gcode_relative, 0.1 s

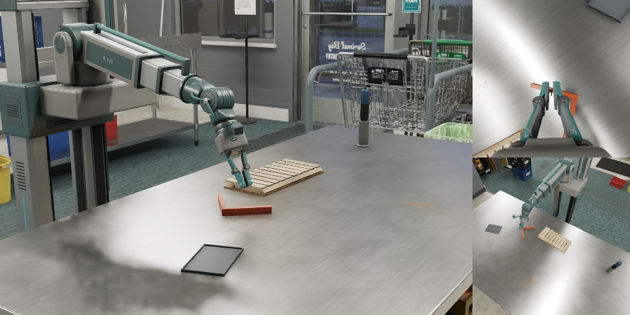R 727 -84 94, 47 -13 -87, -53 -84 -16, 6. Base. Camera 1687 -1411 578, -58 78 -25, 81 59 -1

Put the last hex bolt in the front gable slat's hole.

G91 G1 X-6.2 Y21.8 Z0.6 A-1.1 B-2.0 C0.7 S5.7
